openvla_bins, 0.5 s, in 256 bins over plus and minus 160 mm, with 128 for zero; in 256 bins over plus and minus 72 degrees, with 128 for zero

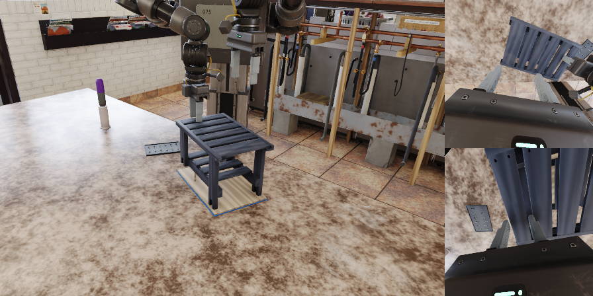R -91 -111 1154, -3 90 44, 49 40 -78, 40. L 59 -197 917, -3 90 44, -57 -38 73, 70. Base. Camera 624, 3 -90 -44

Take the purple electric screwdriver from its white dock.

148 110 131 128 128 128 92 128 128 128 128 128 128 161 128 128 128
